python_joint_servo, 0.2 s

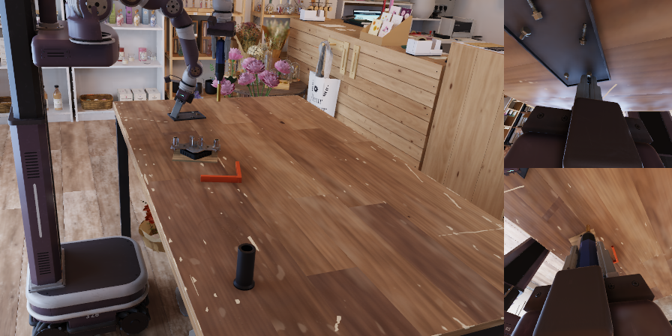R joints -16 32 22 77 1 47 -45, 508 -59 1097, 1 2 -100, 87 -50 0, 34. L joints 5 90 1 72 -18 37 -14, 413 260 780, -35 15 -93, -42 -91 1, 5. Torso joints 854. Base. Camera -26 -1707 1426, 35 84 -40, 93 -36 7
right.servo_j([-0.276, 0.561, 0.388, 1.348, 0.021, 0.825, -0.787])
right.gripper.move(0.034)
left.servo_j([0.087, 1.573, 0.025, 1.251, -0.315, 0.649, -0.242])
left.gripper.move(0.005)
torso.move(0.854)
base.move(0.000, 0.000, 0.000)

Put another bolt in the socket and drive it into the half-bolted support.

right.servo_j([-0.275, 0.559, 0.387, 1.348, 0.024, 0.827, -0.791])
right.gripper.move(0.024)
left.gripper.move(0.007)
